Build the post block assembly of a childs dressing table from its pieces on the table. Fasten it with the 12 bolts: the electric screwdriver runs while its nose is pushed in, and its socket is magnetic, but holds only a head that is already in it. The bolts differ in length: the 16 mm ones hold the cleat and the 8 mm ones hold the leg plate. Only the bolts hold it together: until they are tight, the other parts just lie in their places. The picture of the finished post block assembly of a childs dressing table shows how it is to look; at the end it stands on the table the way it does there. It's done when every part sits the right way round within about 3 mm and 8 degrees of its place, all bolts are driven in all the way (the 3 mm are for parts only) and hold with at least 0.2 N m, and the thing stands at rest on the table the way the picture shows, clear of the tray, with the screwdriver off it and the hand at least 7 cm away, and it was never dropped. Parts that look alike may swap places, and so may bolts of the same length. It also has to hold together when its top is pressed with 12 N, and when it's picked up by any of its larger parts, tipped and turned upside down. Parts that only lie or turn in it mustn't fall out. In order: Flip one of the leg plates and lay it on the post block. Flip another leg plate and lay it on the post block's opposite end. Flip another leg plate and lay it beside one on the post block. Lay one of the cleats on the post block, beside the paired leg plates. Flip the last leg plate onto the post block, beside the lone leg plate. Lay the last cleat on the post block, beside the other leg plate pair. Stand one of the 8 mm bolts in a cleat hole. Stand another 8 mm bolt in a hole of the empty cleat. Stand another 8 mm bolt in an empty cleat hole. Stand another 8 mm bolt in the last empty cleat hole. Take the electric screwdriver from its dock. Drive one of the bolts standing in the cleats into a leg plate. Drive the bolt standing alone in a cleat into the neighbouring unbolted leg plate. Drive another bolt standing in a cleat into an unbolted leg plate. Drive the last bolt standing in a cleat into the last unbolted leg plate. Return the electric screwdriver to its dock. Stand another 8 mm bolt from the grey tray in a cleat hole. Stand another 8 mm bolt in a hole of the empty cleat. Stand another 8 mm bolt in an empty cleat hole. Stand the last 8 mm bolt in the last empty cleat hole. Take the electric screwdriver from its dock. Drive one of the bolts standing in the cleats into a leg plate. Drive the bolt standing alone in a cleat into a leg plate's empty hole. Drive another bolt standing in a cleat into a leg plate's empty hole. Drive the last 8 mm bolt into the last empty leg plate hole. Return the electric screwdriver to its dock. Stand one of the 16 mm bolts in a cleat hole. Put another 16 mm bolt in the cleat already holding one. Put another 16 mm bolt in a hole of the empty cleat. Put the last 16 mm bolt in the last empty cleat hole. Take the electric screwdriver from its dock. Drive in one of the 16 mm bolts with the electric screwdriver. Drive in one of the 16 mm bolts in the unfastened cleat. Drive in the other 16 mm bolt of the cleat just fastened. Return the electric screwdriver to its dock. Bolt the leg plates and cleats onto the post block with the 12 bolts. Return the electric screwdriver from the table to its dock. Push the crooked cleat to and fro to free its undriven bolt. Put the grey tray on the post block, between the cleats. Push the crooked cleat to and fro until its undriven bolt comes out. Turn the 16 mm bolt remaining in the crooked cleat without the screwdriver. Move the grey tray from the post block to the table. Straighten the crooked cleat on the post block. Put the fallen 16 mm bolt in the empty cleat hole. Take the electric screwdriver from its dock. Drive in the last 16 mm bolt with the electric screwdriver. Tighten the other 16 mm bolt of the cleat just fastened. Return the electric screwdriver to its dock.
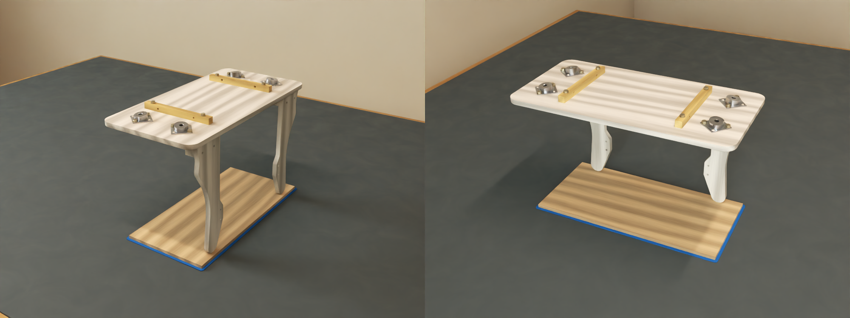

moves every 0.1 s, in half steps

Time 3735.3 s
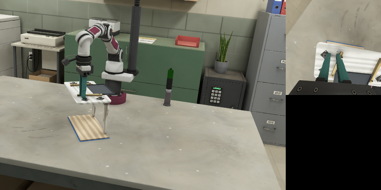C519 R442617577500600501451499587018

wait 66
R499500498500500500492
hold
hold
hold
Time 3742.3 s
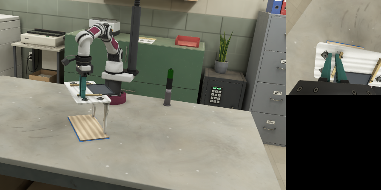C519 R442617577500600501451499587009

hold
R500492500
R500482500
R500478500
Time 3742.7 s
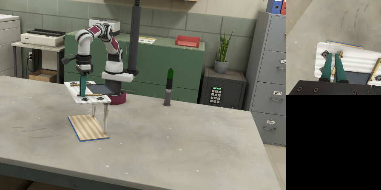C519 R442616577500600501451499587009

R502482499500502500500
R505488494500508500500
R507494490500512500540
R504498492500510500540
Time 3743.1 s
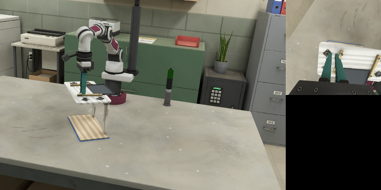C519 R443612576499600501455499589009

R502500496500504500540
R500500500500500500540
R500500500500500500537
hold
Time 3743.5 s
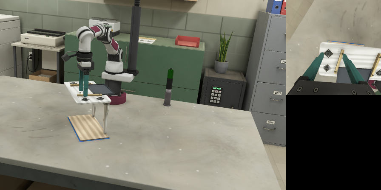C519 R443612575499600501457499590071

R500500500
hold
R500502500
R500510500
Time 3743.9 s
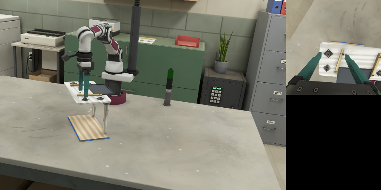C519 R443613575499600501457499590079

R501518502
R503520500
R500518500
R500516500
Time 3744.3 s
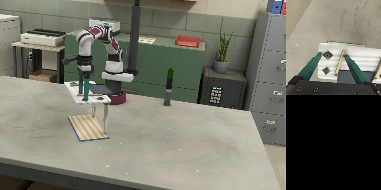C519 R443616575499600501457499590079

R500510500
hold
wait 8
R500500500500500500492
hold
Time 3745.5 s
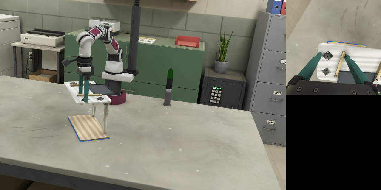C519 R444618575499600501457499590079

hold
hold
R500500497500498500481
R500502497
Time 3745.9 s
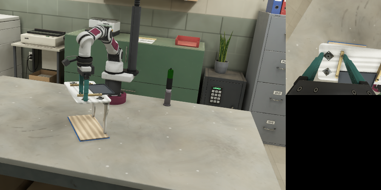C519 R444617575499600500457500590066

R498504501
R499504498
hold
R499502498
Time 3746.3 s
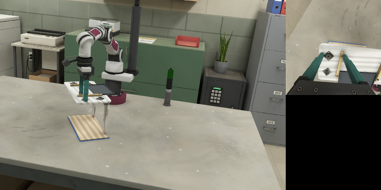C519 R444618575500600501457499590065

hold
hold
hold
hold
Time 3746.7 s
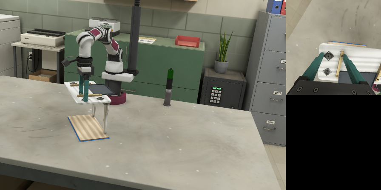C519 R444618575500600501458499591065

hold
hold
hold
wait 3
R499502498500498500515
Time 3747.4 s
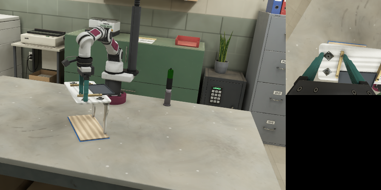C519 R444618575500600501458499591065

hold
hold
hold
hold
R503498500
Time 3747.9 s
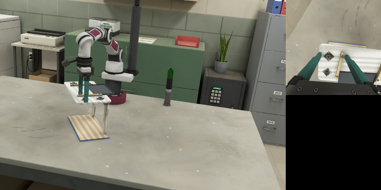C519 R444618574500600501457499590080

R505496504
R520496510
R538498517
R548500521
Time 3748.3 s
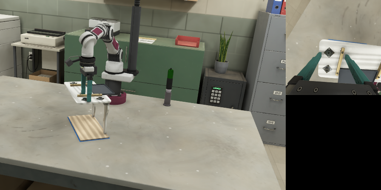C519 R448617576499600501457499590080

R548500521
R536500515
R523500511
R515500506500500500500
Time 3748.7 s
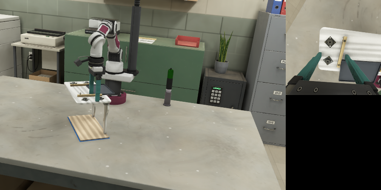C519 R455617580499600501457499590080

R511500504
R507500502
hold
R500498500
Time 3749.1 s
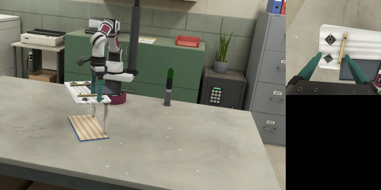C519 R457617580499600500457499590080

R497496500
hold
hold
R499500498
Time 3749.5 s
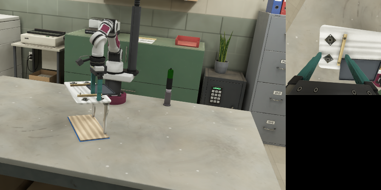C519 R457617580499600501457499590080

hold
hold
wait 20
R500496500
R500488500
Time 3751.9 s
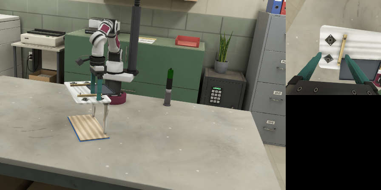C519 R456616580499600501457499590080

R500482500
R498480501
R501482502500518500500
R501490502500558500500
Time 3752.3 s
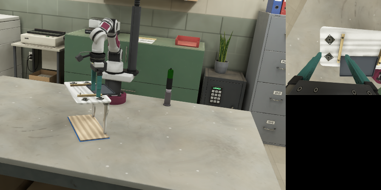C519 R457613580499600500466499594080

R500496500500594500500
R500500500500610500500
R500500500500614500500
R500502500502612499500
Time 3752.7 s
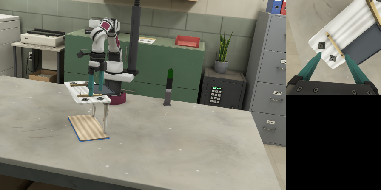C519 R456612580499600500543500590080

R500502500502612499500
R500500500500612500500
R492500513498598501500
R470500547500562503500
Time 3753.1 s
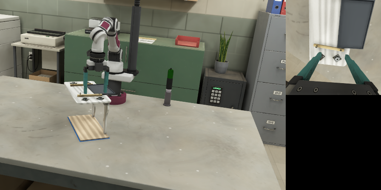C519 R455613583499600500592501539080

R450500574501532504500
R446498585499518506500
R446498588499516506500
R444498589502514506500
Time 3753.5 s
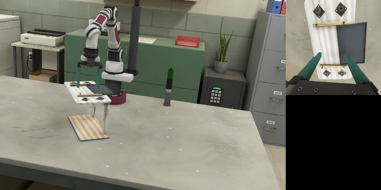C519 R444613600496600498597504524080

R441498588502514506500
R441498588502516506500
R452498576502514506500
R474498542
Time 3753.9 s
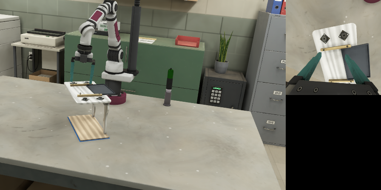C519 R433612616492600498599508514080

R492502513
R497510502
R498516501
R498514501
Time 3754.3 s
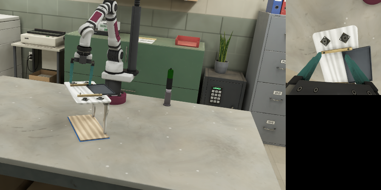C519 R432614617492600499599508515080

R500510500
R500510500
R500508500
hold
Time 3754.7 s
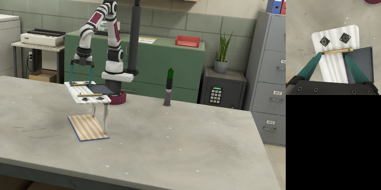C519 R432616617492600499599508515080

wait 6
R500500500500500500492
hold
R497502500500500500478
R496502498
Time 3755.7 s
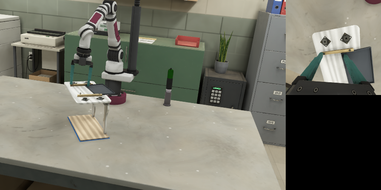C519 R432616617492600499598508515070

R499502498
hold
hold
hold
hold
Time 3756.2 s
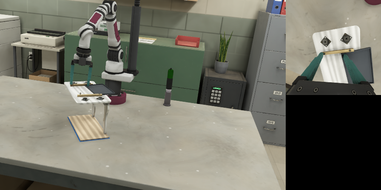C519 R432616617492600500598508516069

hold
hold
hold
hold
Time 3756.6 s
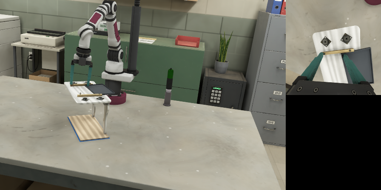C519 R432616617492600500598508516069

hold
hold
hold
hold
hold
